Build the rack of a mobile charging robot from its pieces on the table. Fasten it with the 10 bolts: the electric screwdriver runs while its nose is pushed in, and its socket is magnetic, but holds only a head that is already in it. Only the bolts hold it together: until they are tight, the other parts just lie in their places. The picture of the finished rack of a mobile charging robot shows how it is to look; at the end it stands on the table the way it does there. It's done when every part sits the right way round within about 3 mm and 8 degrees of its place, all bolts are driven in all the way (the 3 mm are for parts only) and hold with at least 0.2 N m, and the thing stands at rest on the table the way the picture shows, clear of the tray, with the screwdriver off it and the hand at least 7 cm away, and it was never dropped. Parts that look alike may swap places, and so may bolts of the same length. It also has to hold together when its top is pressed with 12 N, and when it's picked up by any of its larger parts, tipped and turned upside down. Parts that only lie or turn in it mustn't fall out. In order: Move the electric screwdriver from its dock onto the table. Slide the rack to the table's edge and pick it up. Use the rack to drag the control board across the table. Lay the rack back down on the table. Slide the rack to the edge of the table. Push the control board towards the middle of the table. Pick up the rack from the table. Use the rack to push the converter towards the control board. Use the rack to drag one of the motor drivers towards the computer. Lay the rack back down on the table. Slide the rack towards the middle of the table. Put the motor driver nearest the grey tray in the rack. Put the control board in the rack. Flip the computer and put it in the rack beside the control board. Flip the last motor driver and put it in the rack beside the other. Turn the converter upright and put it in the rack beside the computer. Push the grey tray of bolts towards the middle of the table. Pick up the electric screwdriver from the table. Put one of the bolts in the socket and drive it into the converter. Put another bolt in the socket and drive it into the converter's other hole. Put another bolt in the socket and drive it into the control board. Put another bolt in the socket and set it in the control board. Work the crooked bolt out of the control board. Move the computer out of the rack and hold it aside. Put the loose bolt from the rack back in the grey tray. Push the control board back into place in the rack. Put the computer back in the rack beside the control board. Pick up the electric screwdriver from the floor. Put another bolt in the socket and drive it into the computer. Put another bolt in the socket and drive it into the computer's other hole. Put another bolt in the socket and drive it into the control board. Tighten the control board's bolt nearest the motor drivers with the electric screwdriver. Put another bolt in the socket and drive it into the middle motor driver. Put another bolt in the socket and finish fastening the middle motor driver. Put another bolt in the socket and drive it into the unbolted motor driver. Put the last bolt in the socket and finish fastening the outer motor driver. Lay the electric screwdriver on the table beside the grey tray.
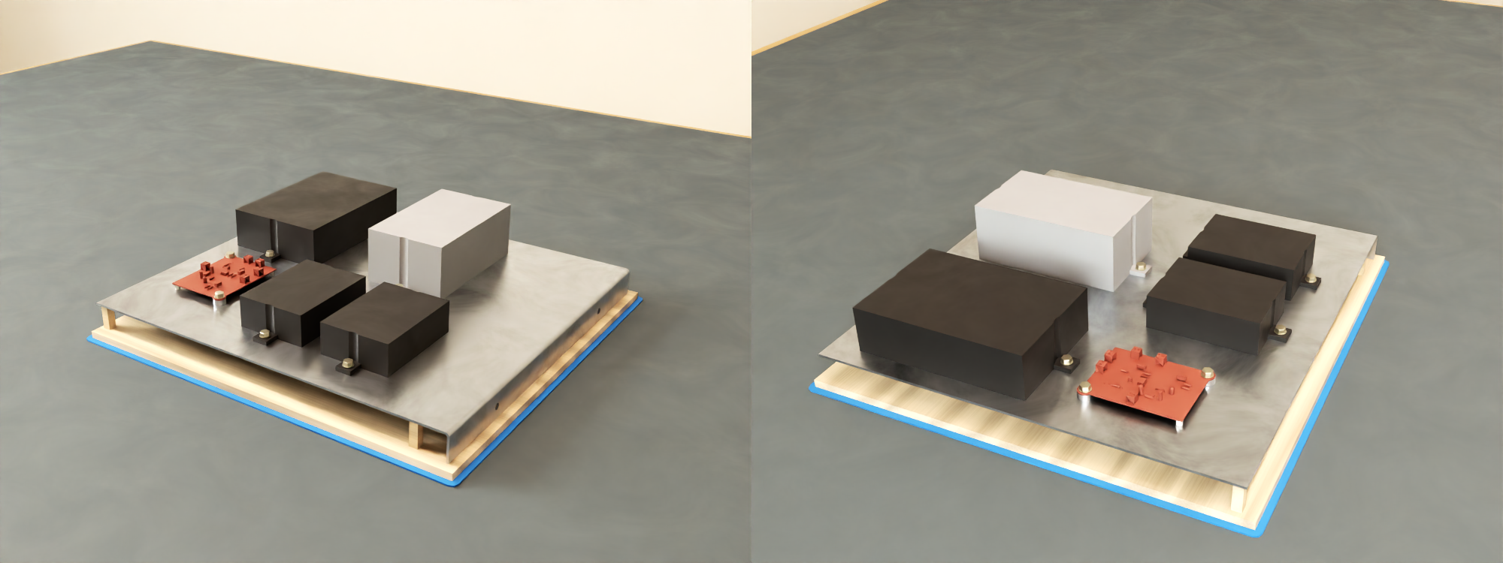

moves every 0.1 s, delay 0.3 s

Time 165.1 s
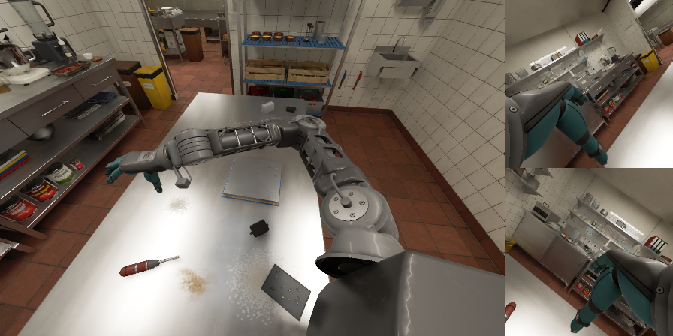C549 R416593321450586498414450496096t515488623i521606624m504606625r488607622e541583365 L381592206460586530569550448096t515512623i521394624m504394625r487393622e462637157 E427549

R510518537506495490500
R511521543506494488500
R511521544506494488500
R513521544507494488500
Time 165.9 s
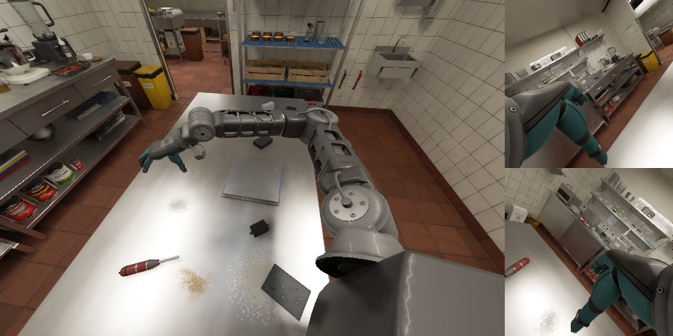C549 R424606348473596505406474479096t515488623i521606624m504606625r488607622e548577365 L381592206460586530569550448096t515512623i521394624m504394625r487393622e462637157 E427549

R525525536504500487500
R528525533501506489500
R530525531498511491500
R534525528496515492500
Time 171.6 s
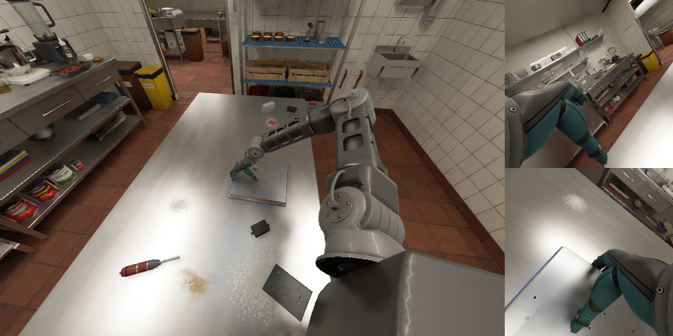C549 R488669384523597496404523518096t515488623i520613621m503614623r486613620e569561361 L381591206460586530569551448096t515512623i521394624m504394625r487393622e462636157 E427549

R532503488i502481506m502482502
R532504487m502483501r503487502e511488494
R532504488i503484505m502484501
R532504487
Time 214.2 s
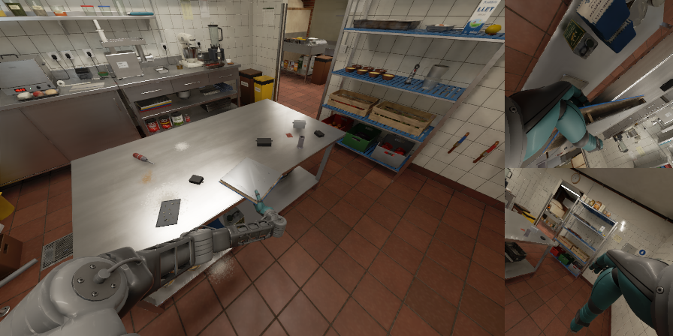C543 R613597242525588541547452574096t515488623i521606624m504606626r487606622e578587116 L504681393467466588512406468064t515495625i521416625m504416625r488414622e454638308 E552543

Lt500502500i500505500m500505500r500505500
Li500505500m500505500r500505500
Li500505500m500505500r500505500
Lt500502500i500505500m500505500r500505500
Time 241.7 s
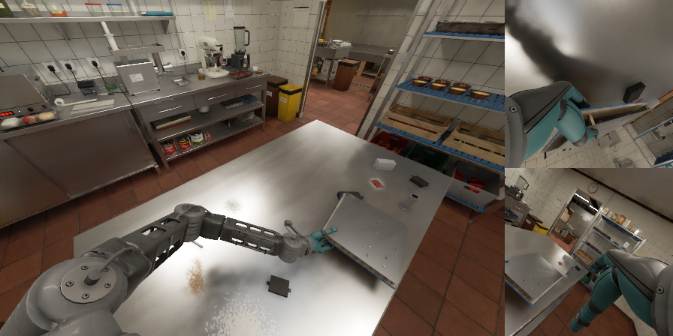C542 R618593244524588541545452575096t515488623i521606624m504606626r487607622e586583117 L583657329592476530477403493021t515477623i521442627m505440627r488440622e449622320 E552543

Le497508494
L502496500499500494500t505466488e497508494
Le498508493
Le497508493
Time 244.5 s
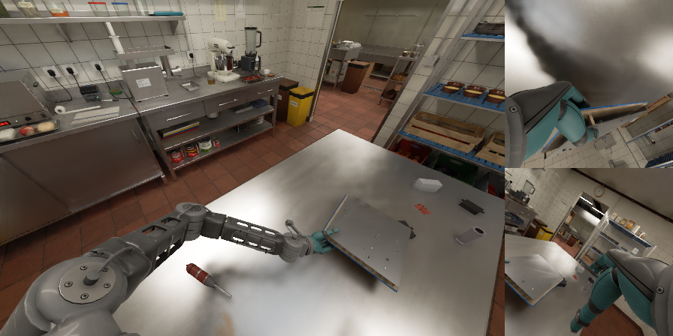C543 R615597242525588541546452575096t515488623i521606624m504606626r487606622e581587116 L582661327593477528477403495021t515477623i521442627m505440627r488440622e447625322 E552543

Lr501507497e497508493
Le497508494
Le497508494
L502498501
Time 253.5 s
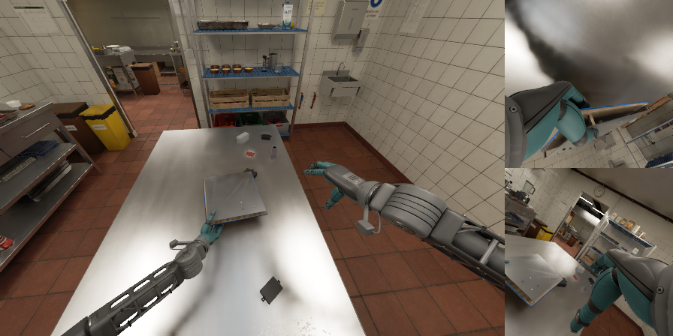C543 R548595336479588543461452579096t515488623i521606624m504606626r487606622e637585240 L458659353526477594492403478021t516477623i522441627m506440627r487440621e392623236 E494542

L514477514499497499500
L517475516499497500500
L518475517498497500500
L518477517498497500500
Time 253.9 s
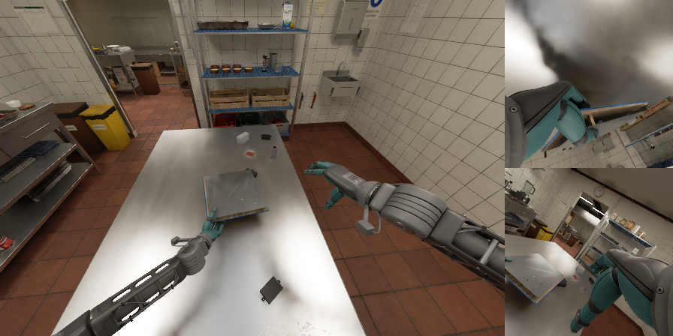C543 R548595336479588543461452579096t515488623i521606624m504606626r487606622e637585240 L460655355522480595492402481021t516477623i522441627m506440627r487440621e392621238 E494542

L518477518498497501500
L518478518499496501500
L518478517499496500500
L518480517499496500500
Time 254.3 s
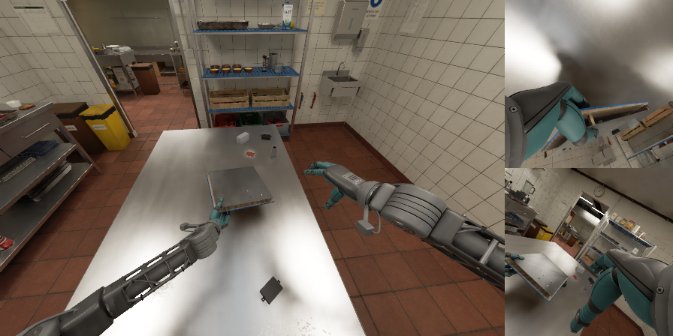C543 R548595336479588543461452579096t515488623i521606624m504606626r487606622e637585240 L467647361519490598496401490021t516477623i522441627m506440627r487440621e397616248 E494542

L518480518499496500500
L519481519499496500500
L519482519499496500500
L518483518498496500500
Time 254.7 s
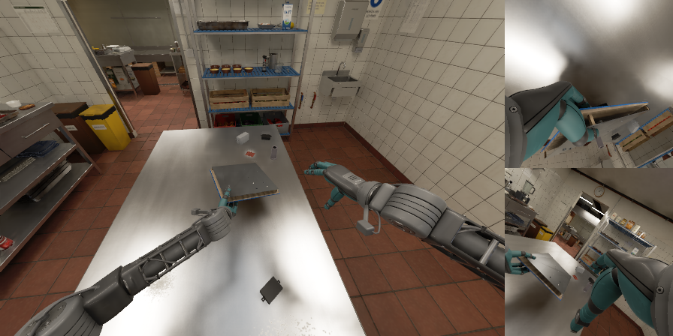C543 R548595336479588543461452579096t515488623i521606624m504606626r487606622e637585240 L475640367514499599500400499021t516477623i522441627m506440627r487440621e406611257 E494542

L516483517498496500500
L513481516498496501500
L510481515497497501500
L508481514497499501500
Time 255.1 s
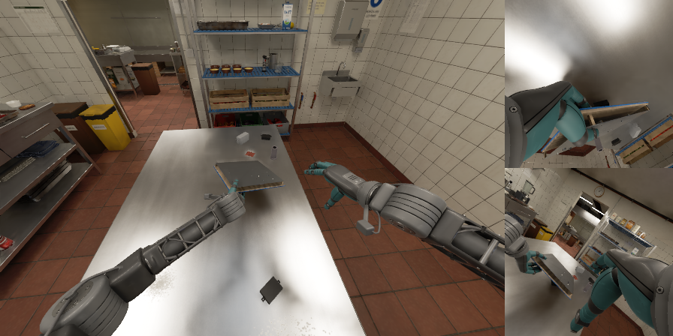C543 R548595336479588543461452579096t515488623i521606624m504606626r487606622e637585240 L482634374508508599503400508021t516477623i522441627m506440627r487440621e418606265 E494542

L506482513498499500500
L504486510500499500500m499520490
Lr501507498
Lm501519491
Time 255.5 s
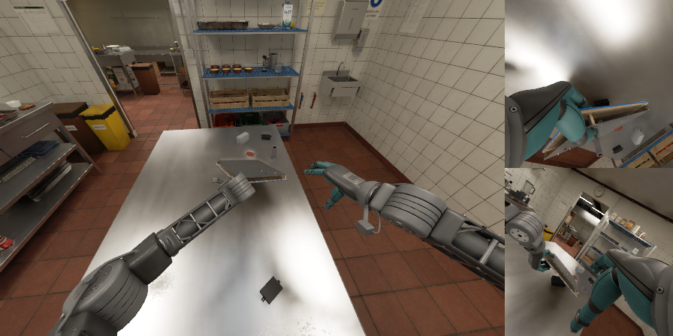C543 R548595336479588543461452579096t515488623i521606624m504606626r487606622e637585240 L486628379505518598506402518021t516477623i522441627m506440627r487440621e429599270 E494542

L500498501m505518492
L500497502504500500500
Lm502519491
hold
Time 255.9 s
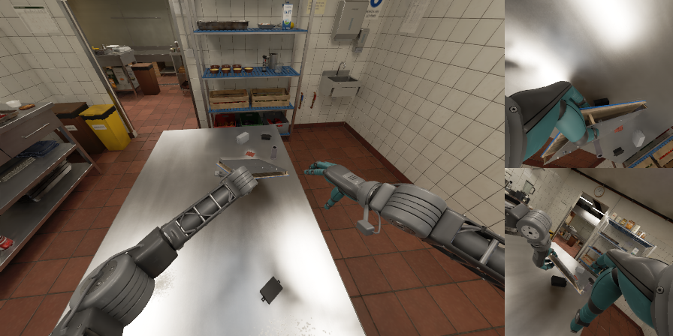C543 R548595336479588543461452579096t515488623i521606624m504606626r487606622e637585240 L487626381504521598506402521021t516477623i521441627m502440627r488441621e433596272 E494542

Lm499520490
Lt504466487
Lm502519491
hold
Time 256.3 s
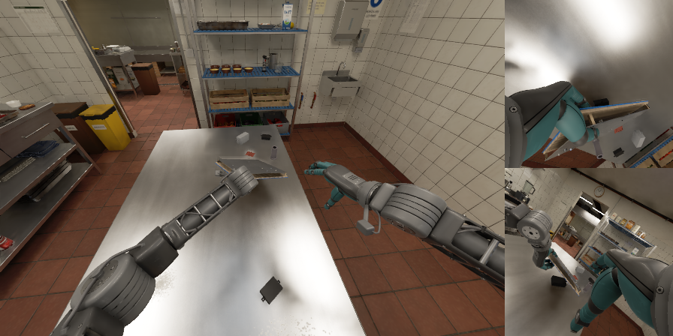C543 R548595336479588543461452579096t515488623i521606624m504606626r487607622e637585240 L487626381504521598507402521021t516477623i522441627m505440627r488440622e433596272 E494542

hold
Lt503466488
hold
hold
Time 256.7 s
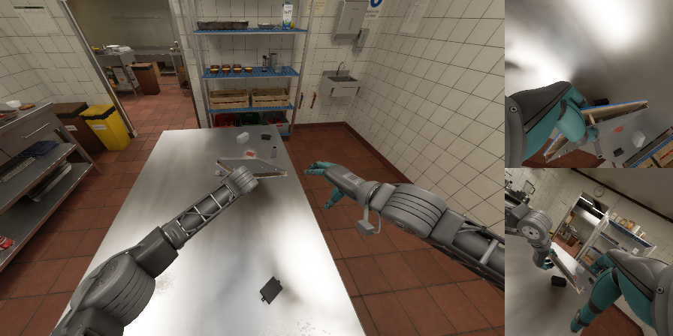C543 R548595336479588543461452579096t515488623i521606624m504606626r487606622e637585240 L487626381504521598507402521021t516477623i521441627m503440627r488441621e433596272 E494542

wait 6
Lm502520490
hold
Lt502466488
hold
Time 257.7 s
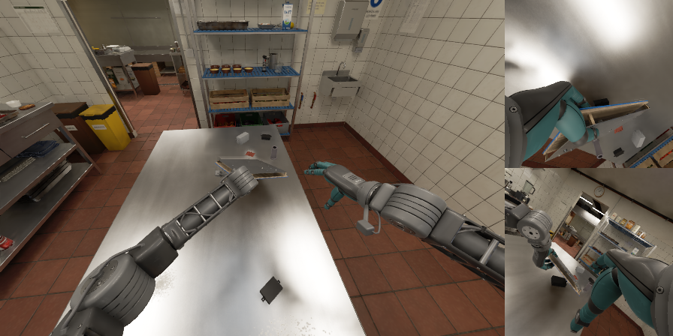C543 R548595336479588543461452579096t515488623i521606624m504606626r487606622e637585240 L487626381504521598507402521021t516477623i521441627m503440627r488441622e433596272 E494542

Lt503466488
Lt504466487
hold
hold
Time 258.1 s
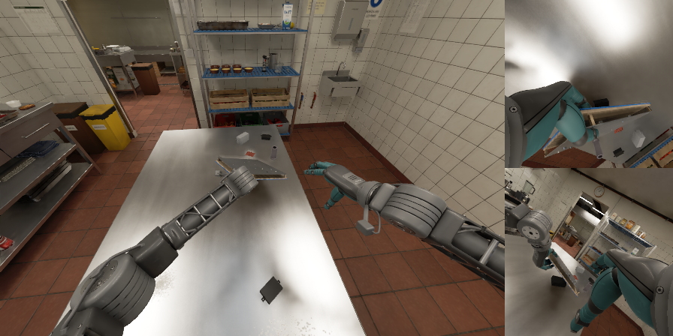C543 R548595336479588543461452579096t515488623i521606624m504606626r487606622e637585240 L487626381504521598507402521021t515477623i522442626m510440627r488439622e433596272 E494542

Lt505466488m495520490
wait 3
Lt505466487
Lm495521489
Lt506466487
hold
Lm499519491
Lm499519491
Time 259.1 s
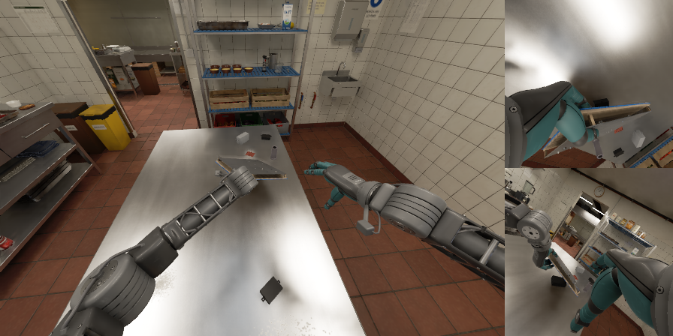C543 R548595336479588543461452579096t515488623i521606624m504606626r487606622e637585240 L487626381504521598507402521021t515477623i522442626m509440627r488440622e433596272 E494542

L499501501
L499507501504501499500m497520490
L499512501m501518492
L498514501504501500500m503517492r501506498
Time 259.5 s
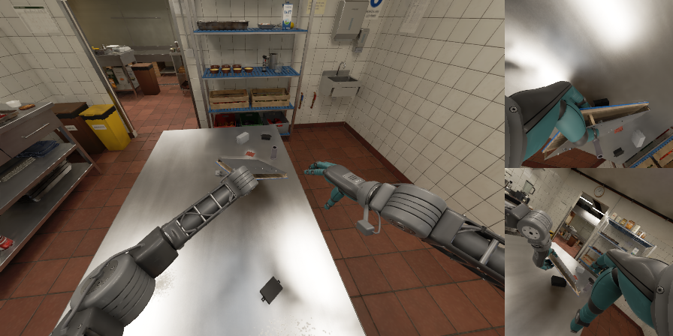C543 R548595336479588543461452579096t515488623i521606624m504606626r487606622e637585240 L487626381504521598507402521021t516477623i522442627m508440627r488440622e433596272 E494542

L498514502505501500500
L498513502m501518492
L499511501503501499500m501518491
L499508501502501500500t504466488
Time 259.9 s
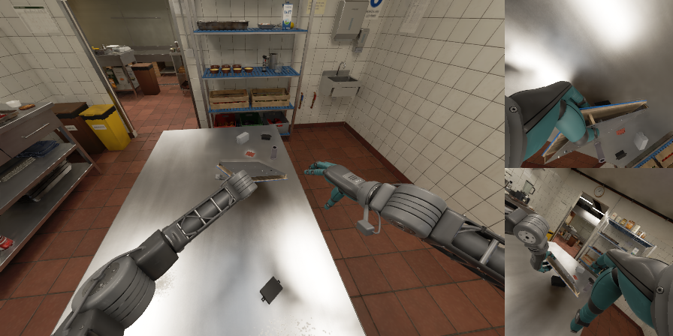C543 R548595336479588543461452579096t515488623i521606624m504606626r487607622e637585240 L486631380505522598508403521021t516477623i521441627m504440627r488441621e433598271 E494542

L500503502500501501500m502518492
L500499502498500501500
L500497502497500500500t504466487
L500498501496500501500
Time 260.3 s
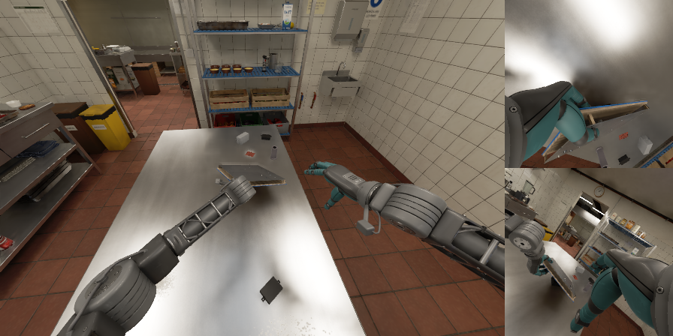C543 R548595336479588543461452579096t515488623i521606624m504606626r487606622e637585240 L486637380506522597509403522021t516477623i521442627m503440627r488441621e433600271 E494542

L498499499496500501500t504465487
L496498498496501501500
L490498495497503500500i498528486
L483498490498504500500
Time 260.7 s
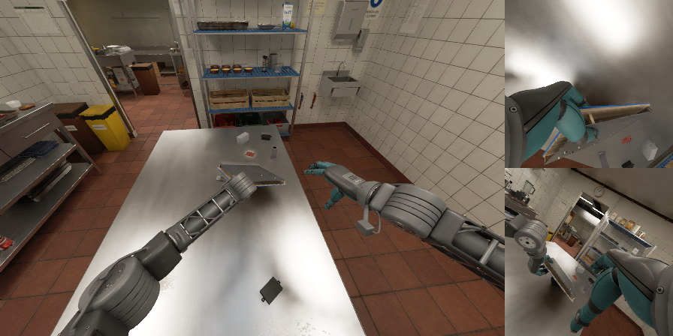C543 R548595336479588543461452579096t515488623i521606624m504606626r487606622e637585240 L486637381506528596512405527020t516477623i521443626m504442627r488442621e435598271 E494542

L478499485499505500500
L477499483500506500500i498528485
L477499483500506500500
L477499484500506500500
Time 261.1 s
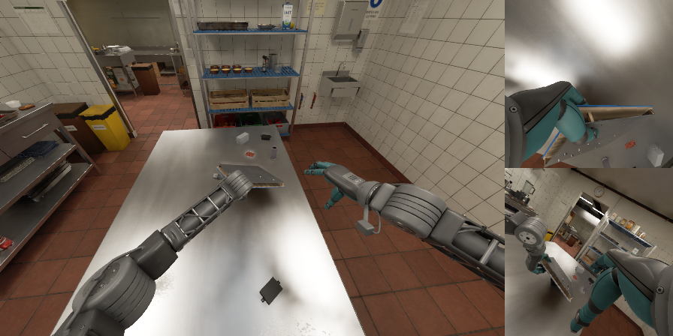C542 R548595336479588543461452579096t515488623i521606624m504606626r487606622e636585239 L483637379509532594514406531020t516477623i521443626m504442627r488442621e431598271 E494542

L477499484500505500500
L477499484500505500500t503466487
L478498483500504500500
L479498483499504500500t501466487
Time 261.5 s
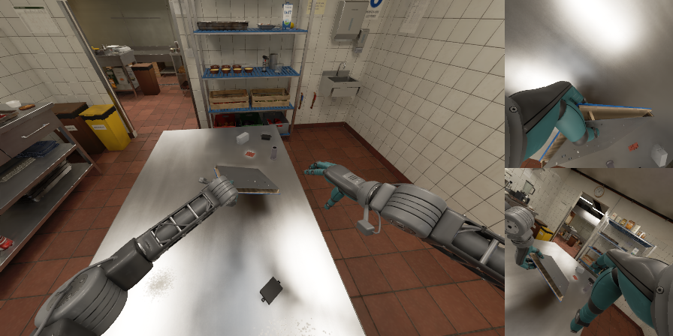C543 R548595336478588543461452579096t515488623i521606624m504606626r487606622e637585240 L474637372517532593517406529019t517477623i522443626m504442627r488442621e416601267 E494542

L480498483499504500500
L480498483500503500500
L481499482500503500500
L482499481t501466487
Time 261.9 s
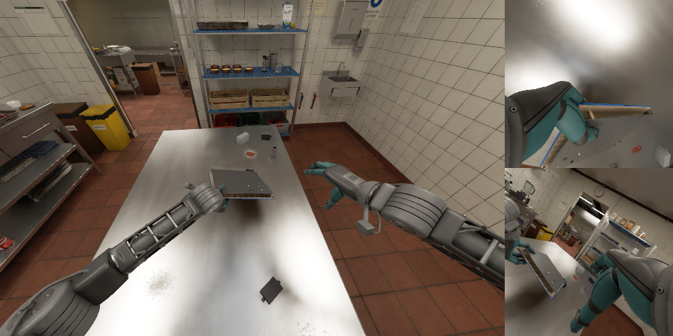C543 R548595336478588543461452579096t515488623i521606624m504606626r487606622e637585240 L465637365523532592519406529019t518477623i522443626m504442627r488443621e404603261 E494542

L482498481500502500500
L481498481500502500500
L481498481501502500500
L481497482501502500500i497527486r500504499
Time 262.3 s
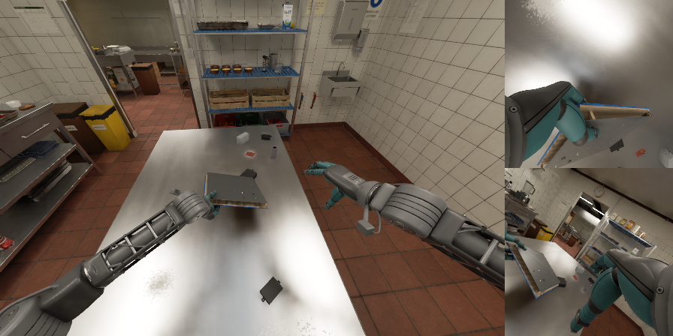C543 R548595336478588543461452579096t515488623i521606624m504606626r487606622e637585240 L458637358527533590520406528019t517477623i522443626m504442627r488443621e394603255 E494542

L481497483501502500500
L481497484501502499500
L480497483501502499500
L480497482501502500500i497526487r500505498
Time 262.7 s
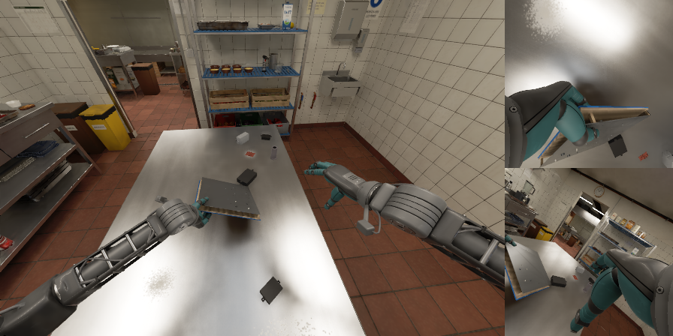C543 R548595336478588543461452579096t515488623i521606624m504606626r487606622e637585240 L451637349530534589522407528020t516478623i522443626m504442627r488442621e386602248 E494542

L479498483501503500500
L479498484501503499500
L478498485501503499500
L479497485502503499500
